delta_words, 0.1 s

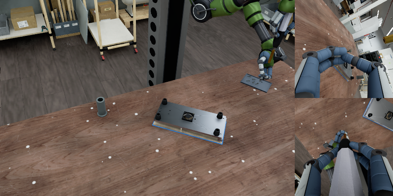R 540 504 942, 1 100 -3, -99 0 -14, 19, tips 0 -16 145, 12 20 146, -12 18 146. L 530 720 934, -41 20 -89, -56 -83 7, 0, tips 0 3 128, 12 -3 130, -12 -4 131. Base. Camera 1683, 1 68 73, 100 -2 0

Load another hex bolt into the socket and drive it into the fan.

R up 1 tipaway 0 close 15t500528486i500475489m500476490 L right 0t500501500i500499500m500501499 B500500500
